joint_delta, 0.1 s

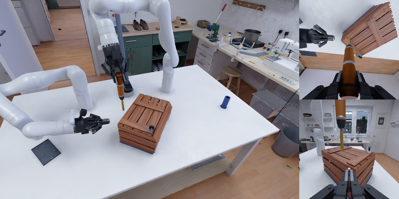R joints -68 81 -66 112 -12 49 118, 420 -223 183, 0 99 -15, 100 0 0, 2. L joints 59 28 -17 57 36 91 100, 395 -117 417, 47 7 -88, -14 99 1, 31. Camera 1016 -216 807, -71 29 -64, 36 93 3

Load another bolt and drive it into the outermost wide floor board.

R499501500500500500500499 L526570509376519540527470
